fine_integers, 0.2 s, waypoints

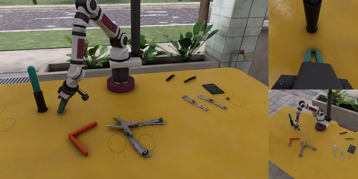R 218 -321 15, -23 -45 -87, -89 46 0, 15. Camera 1041 -95 548, -87 15 -48, 17 99 0
21761,-32121,1549,13921,-22787,3769,1504

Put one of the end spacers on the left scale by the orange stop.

21760,-32122,1901,13940,-22798,3763,921
